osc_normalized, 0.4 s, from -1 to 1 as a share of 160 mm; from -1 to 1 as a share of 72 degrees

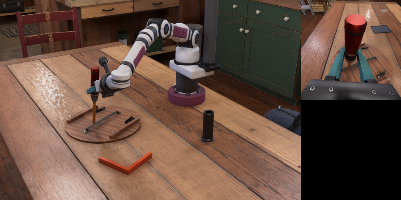R 475 70 937, 5 -88 -48, -100 -1 -8, 31. Camera 964 1347 1509, -45 -79 -41, -86 50 -2

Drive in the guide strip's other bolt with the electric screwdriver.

[0.286, -0.061, 0.010, 0.036, 0.063, 0.110, 1.00]
